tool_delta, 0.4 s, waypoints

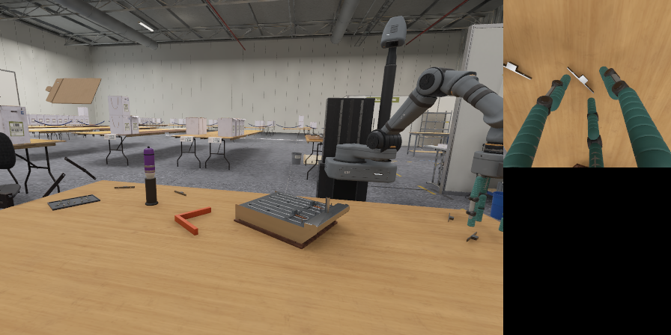R 674 267 644, 0 100 0, 56 0 -83, 62. Base. Camera 1086, 0 19 98, 100 -2 0

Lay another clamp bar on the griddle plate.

R499501510500500500500
